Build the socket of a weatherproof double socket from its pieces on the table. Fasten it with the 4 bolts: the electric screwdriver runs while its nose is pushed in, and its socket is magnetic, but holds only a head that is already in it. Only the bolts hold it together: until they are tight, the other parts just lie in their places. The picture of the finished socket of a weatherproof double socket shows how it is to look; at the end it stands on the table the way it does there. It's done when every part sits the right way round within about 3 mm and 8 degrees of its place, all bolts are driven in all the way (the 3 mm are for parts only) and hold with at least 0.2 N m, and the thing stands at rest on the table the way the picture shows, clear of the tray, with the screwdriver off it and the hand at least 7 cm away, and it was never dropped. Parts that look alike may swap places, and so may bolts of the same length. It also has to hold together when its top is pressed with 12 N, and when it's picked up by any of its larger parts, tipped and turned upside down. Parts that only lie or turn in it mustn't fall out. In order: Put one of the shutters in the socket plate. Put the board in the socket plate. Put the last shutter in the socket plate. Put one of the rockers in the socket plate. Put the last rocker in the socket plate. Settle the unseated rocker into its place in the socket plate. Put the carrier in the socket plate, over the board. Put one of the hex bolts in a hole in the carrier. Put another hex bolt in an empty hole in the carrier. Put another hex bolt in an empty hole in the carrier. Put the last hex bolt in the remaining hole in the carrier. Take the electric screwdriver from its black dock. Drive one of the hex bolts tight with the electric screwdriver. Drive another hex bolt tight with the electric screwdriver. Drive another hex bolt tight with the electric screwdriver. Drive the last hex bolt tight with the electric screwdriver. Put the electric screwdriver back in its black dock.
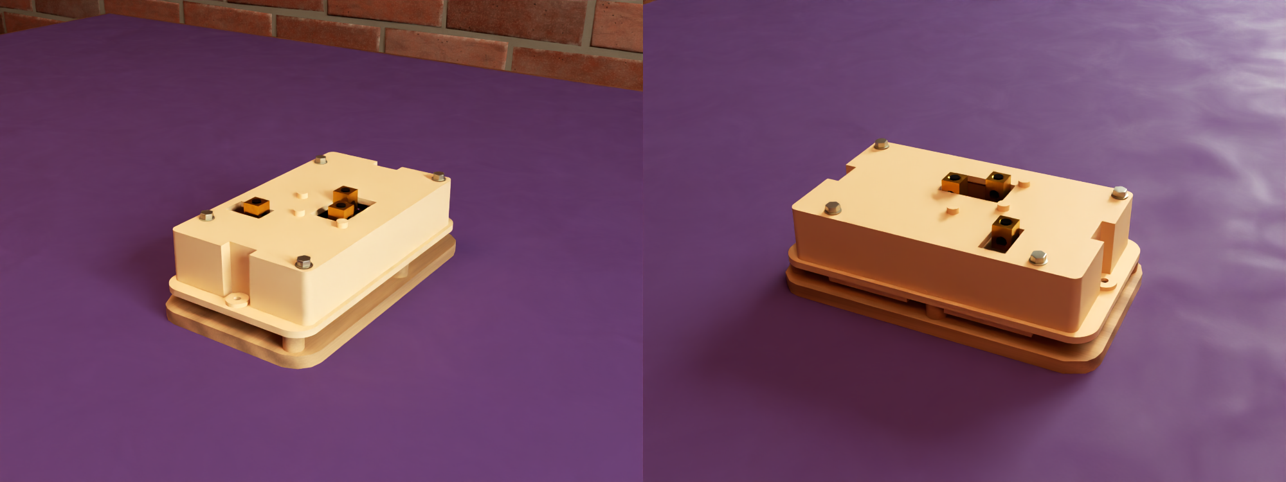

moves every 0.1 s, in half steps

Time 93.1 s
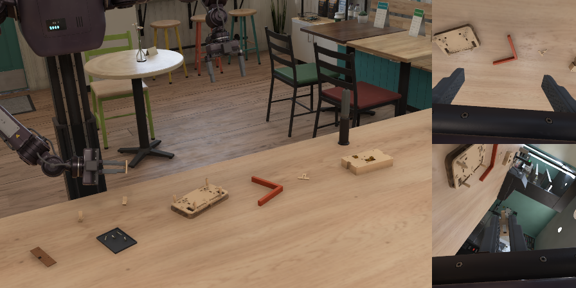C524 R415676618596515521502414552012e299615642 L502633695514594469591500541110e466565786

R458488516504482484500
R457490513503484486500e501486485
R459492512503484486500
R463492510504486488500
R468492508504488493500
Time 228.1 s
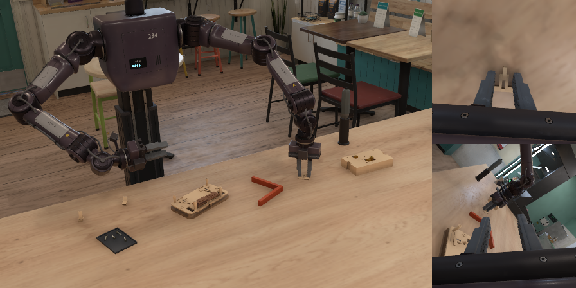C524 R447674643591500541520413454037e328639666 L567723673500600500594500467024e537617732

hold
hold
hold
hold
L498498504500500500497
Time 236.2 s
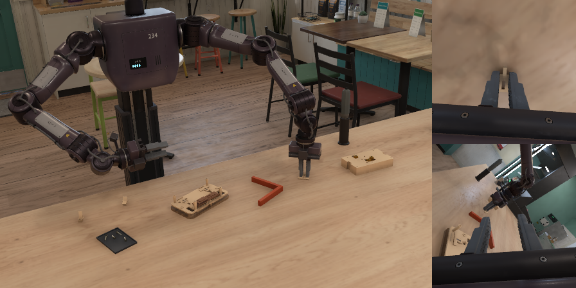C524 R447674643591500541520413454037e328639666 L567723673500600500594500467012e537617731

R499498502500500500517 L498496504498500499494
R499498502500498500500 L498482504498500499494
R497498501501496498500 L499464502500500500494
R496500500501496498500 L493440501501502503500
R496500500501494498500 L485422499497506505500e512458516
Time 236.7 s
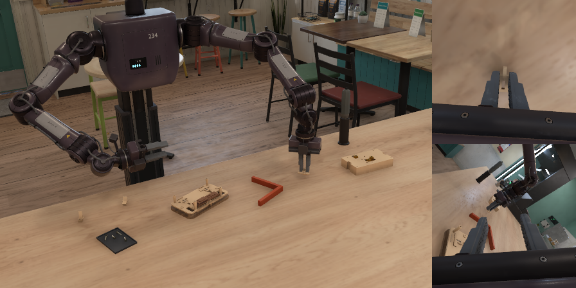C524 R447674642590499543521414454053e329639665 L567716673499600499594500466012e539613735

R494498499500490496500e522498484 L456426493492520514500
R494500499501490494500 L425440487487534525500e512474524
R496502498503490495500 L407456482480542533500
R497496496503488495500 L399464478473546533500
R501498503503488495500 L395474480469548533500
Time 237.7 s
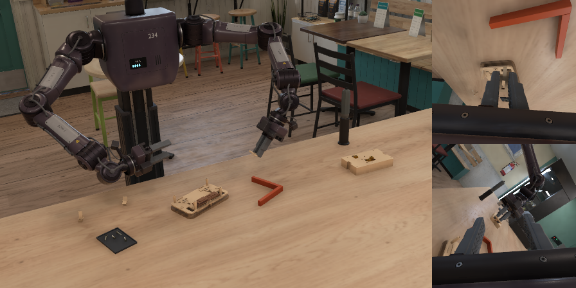C524 R449673643583491556521413455054e339638659 L520693662443578474542500409012e544609750

R510498510 L396468478450536526500
R512498511 L398468479447532524500
R512496511 L399468478445528523500
R512496511 L400466479445526523500
R512498511 L399466480441524521500
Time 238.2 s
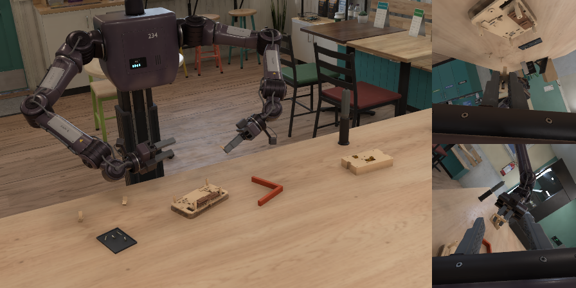C524 R453673646583491556521413455054e340640659 L492685656420547464517460410012e544617753

R510498510 L401466481440518520500e490538488
R509498509 L406468481441514521500
R507498508 L411468484442510519500
R505498507 L421472487449506516500
R505496507 L436476488458504514500
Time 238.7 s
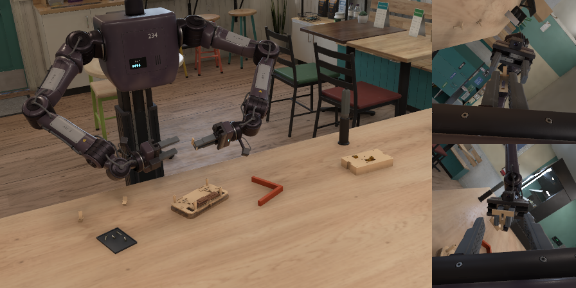C524 R456673648583491556521413455054e341641659 L468676651409511459517421441012e540628750

R503498506 L456482493470502509500
R503498504 L472488497481500506500
L485494499
R501498503 L496498500497500501500
L499500502
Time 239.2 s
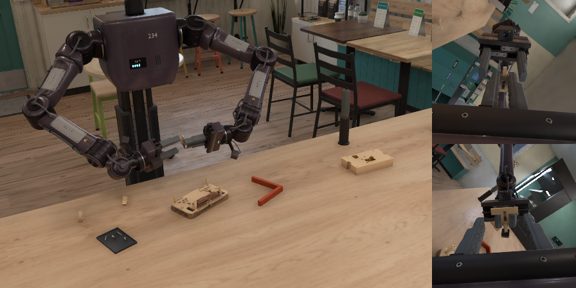C524 R456673649583491556521413455054e342641659 L461673649409500459521414454012e538632748

hold
hold
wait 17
R501498503
R506498506501498498500
R510496510
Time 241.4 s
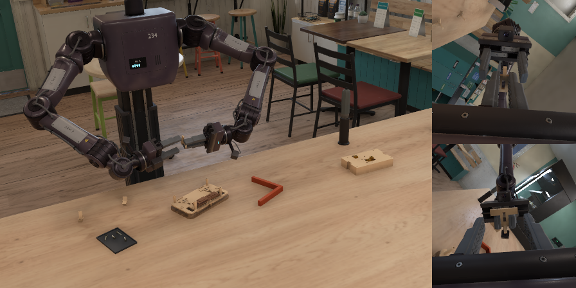C524 R457673649582490556521413454054e343642659 L461674649409500459521414454012e538632748

R514496512
R515496510
R513496509
R509498509
R503498506
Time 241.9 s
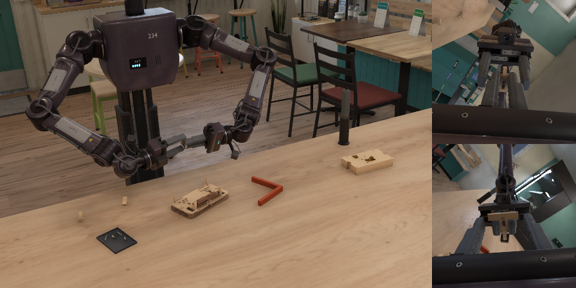C524 R461672651582490556521413454054e344643659 L461674649409500459521414454012e538632748

hold
hold
R499500502500500500476
hold
hold
hold
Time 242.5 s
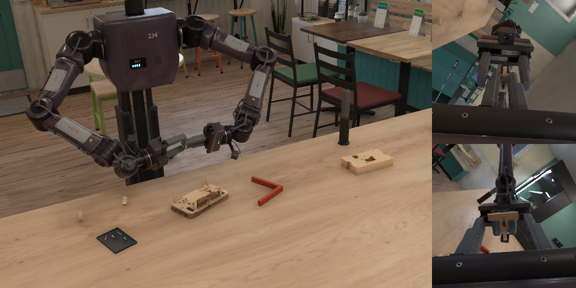C524 R461672651582490556521413454054e345643659 L461674649409500459521414454012e538632748

hold
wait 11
L499498502500500500514
L499498502500500500505
hold
hold
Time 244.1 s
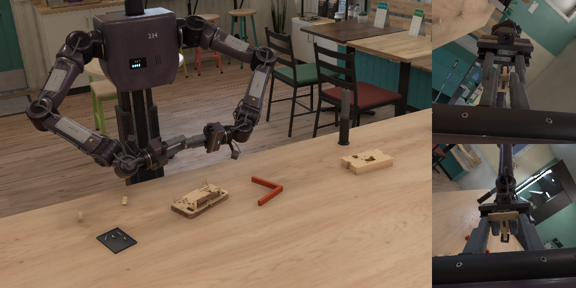C524 R461672651582490556521413454041e345643659 L461673649409500459521414454021e538632748

L501498503
L511500508
L523498512
L532498517
L535498519
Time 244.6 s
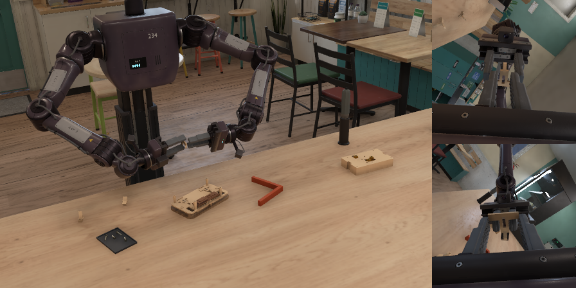C524 R461672651582490556521413454041e345643659 L466673651409500459521414454017e539631751

L526498514
L516498508
L507498504
hold
hold
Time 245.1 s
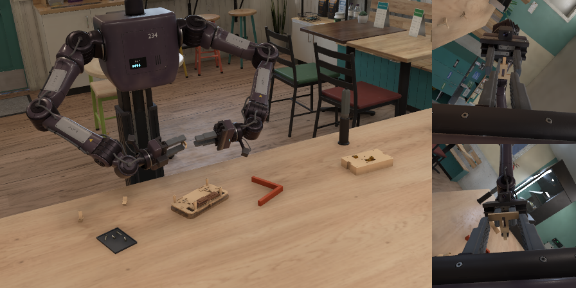C524 R461672651582490556521413454041e345643659 L470673653409500459521414454017e540630753

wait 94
R499500502496500503500 L501498503
R500506500489500508500 L503498504
R501514494479500514500 L506498506
R502524488465500522500 L511500508
R501532485454498530500 L516500508
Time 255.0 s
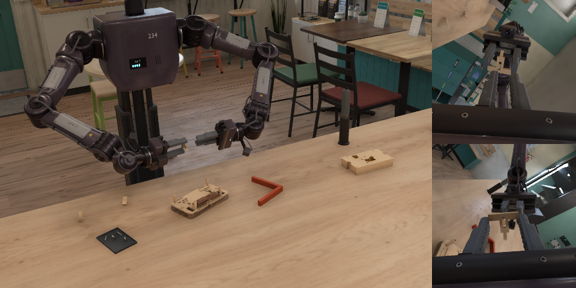C524 R462676650582508556530410468041e344638656 L472673654409500459521414454017e540629754

R499536481448494534500e515438463 L519498510
R498536478447492535500 L523498512
R498534478449490536500 L526498514
R497534480451488537500 L530498516
R496534478452486538500 L530498516
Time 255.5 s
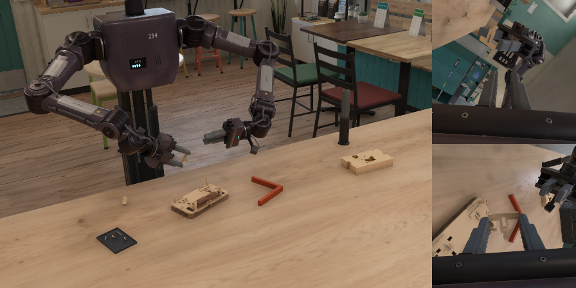C524 R462686644567558546559421515041e350623648 L479673657409500459521414454017e541628757

R494534477452482538500e565446476 L528500515
R494532477454480539500 L526500514
R493530476456480540500 L523498512
R492530477458480541500 L520498513
R491530475461478543500 L517498511
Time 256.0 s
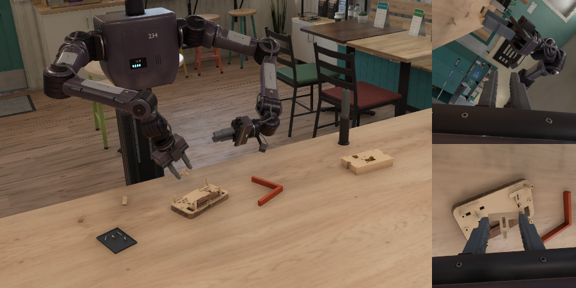C524 R460695637531592522575462554041e370610643 L487673660409500459521414454017e542626760

R490532476463478544500 L513498509
R491536479469480538500e605480520 L512498507
R494542486479486527500 L511498506
R495542493490492515500 L504500505
R496536500496496507500 L500500504
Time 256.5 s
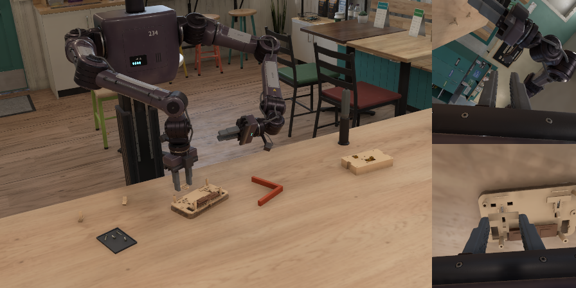C524 R459706631500600501571499571041e393607647 L490674662409500459521414454017e542624761

R497522501 L501496503
hold
hold
hold
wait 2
R496500503
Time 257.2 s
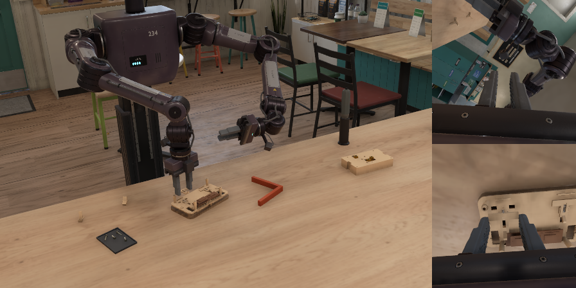C524 R459709631499600501571500571041e394609648 L491673662409500459521414454017e542624761

hold
hold
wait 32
R497502501
R497510501
R497518501
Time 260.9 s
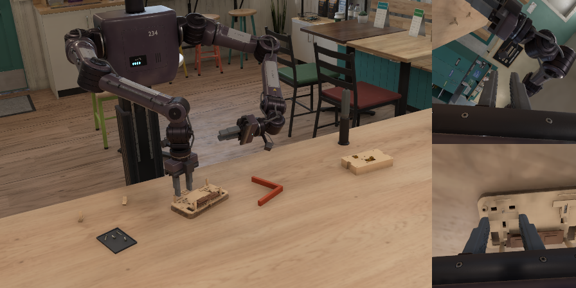C524 R459710631499600501571500571041e395609648 L491673662409500459521414454017e542624761

R497524501
R497524501
R497520501
R497514501499500497500
hold
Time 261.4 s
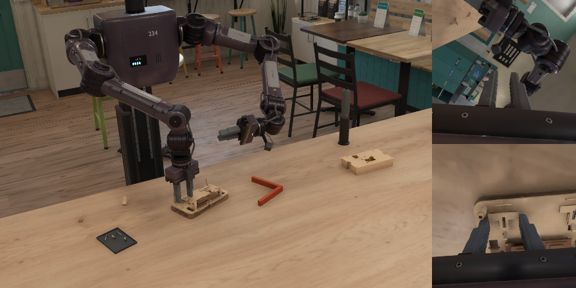C524 R459717631500600501571500571041e396613649 L491673662409500459521414454017e542624761

hold
hold
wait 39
R496500503
R495502502502500501500
R495502502
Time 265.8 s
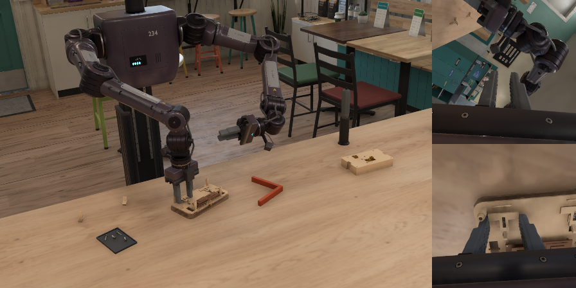C524 R459717631500600501571499571041e396613649 L491673662409500459521414454017e542624761

R497504501
hold
R496502503
R496502503
R497504501
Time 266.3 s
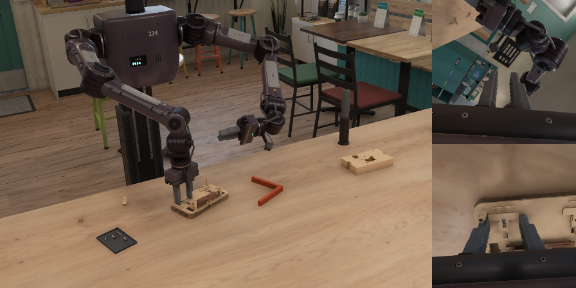C524 R459718631499600502571499571041e396614650 L491673662409500459521414454017e542624761

hold
hold
R497502501500500500500
hold
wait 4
Re489552508
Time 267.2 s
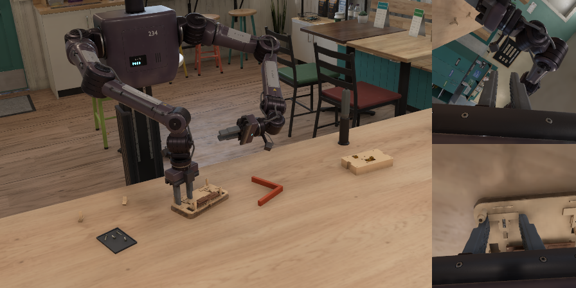C524 R459718631499600502571500571041e396614650 L491673662409500459521414454017e542624761

hold
R492502502
hold
hold
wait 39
R495500502
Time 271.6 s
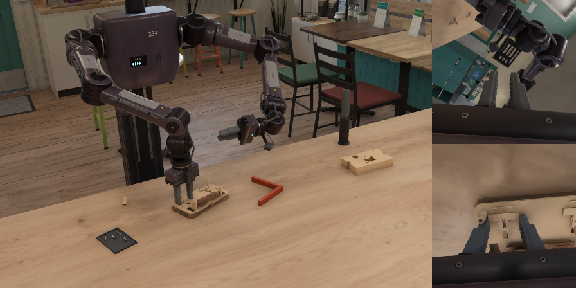C524 R459718631500600502571499571041e394620650 L491673662409500459521414454017e542624761

R495496502499500502514
R495496502499500502506
R496496503500500500500
hold
hold
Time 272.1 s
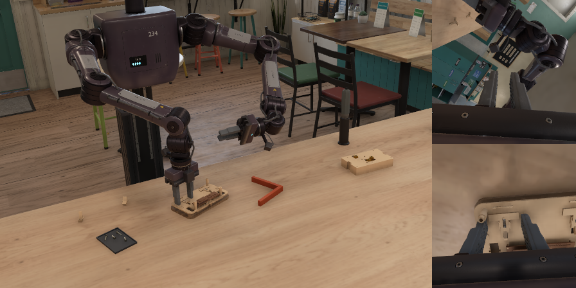C524 R458718631499600501571500571047e394620650 L491673662409500459521414454017e542624761

R497498501
hold
R497490501
R499476502
R499464502
R496456503
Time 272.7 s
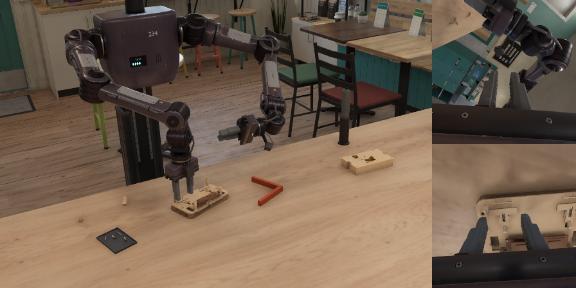C524 R459712631499600501571500571047e393618649 L491673662409500459521414454017e542624761

R497458501
R497472501e504480497
R499484502
hold
hold
hold
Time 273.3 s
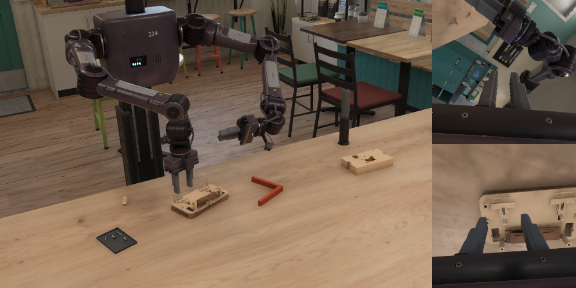C524 R459707631499600501571500571047e392614648 L491673662409500459521414454017e542624761

hold
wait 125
R497494501
R495478502500498500500e501480498
R489466503500490500479e495460493
R469470506500468500500e479450489 Le498502495
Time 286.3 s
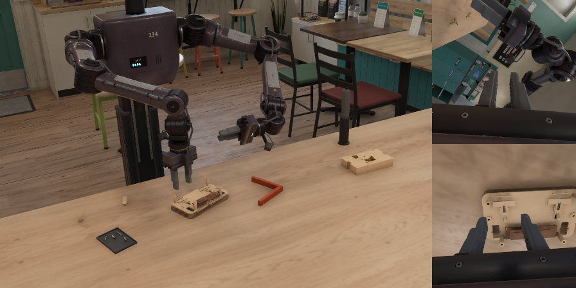C524 R458702631499600501566500575047e391609647 L491674662409500459521414454017e542625761

R450482509501446498500
R444492511501436498500
R442502512501434498500e457478491
R442502510501432498500 Le498502495
R442504512500432500500e458480494
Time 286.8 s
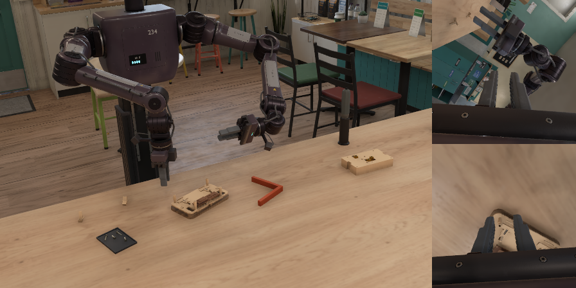C524 R442702634500600501509499600026e378601643 L491674662409500459521414454017e542623761

R441504514500432500500 L496500503500500500500
R442498510501434498500
R442502512500434500500
R442502512500432500500
R442502512500432500500
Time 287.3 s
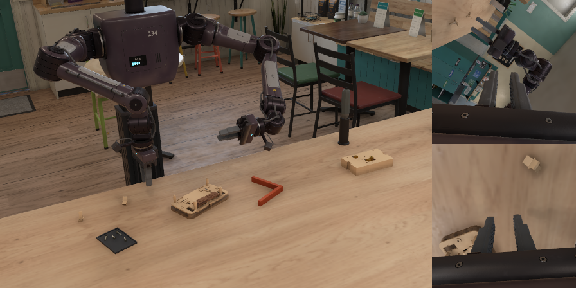C524 R427702637499600501447499585026e364596643 L491673662409500459521414454017e542624761

R442502512500432500500
R442502510501432498500
R442502510501434498500e451498508
R444504511500434500500e447512510
R446510512500438500500
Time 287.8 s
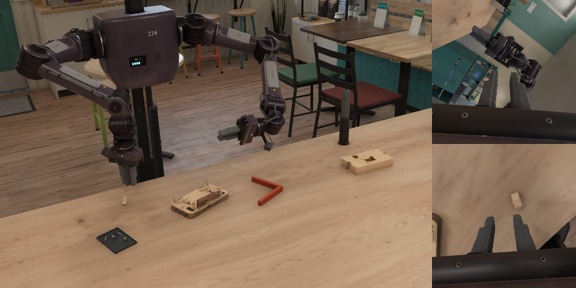C524 R411704639500600501407500537026e350594645 L490674662409500459521414454017e542624761

R457522509500450500500e466516509
R470530505498466499500e479524505 Le498494492
R484532505500484500500
R495524502500496500500e503524499
R499514502 L499502502e498504495
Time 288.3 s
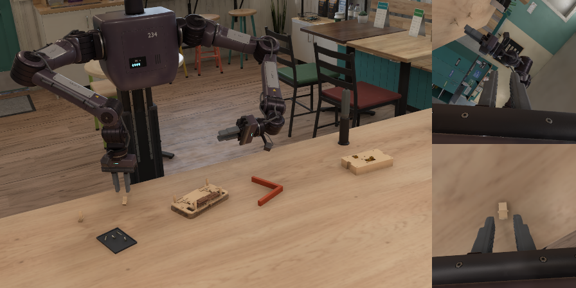C524 R406711640500600501401500516026e345600647 L490674662409500459521414454017e542625761

Re503506499
hold
hold
hold
hold
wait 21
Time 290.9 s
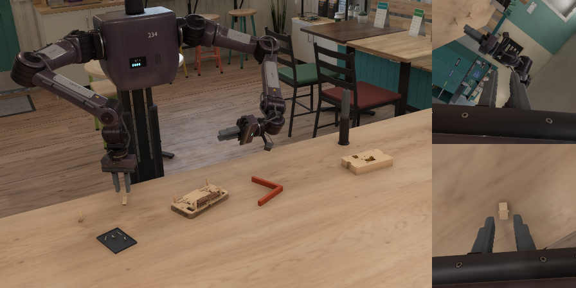C524 R406711640500600500401500516026e344601647 L491673662409500459521414454017e542625761

R497502501
R497514501
R497526501500498500500
R499528502
R499524502
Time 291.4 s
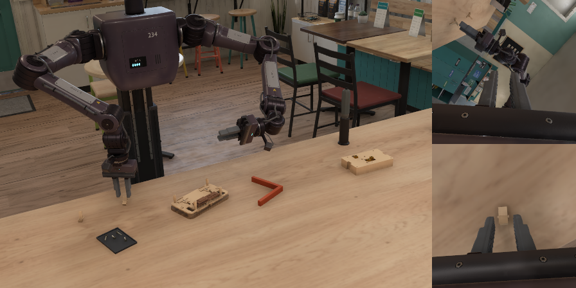C524 R406716640500600501401500515026e346603646 L491673662409500459521414454017e542625761

R499520502
R499516502
hold
hold
R499500502498500499474
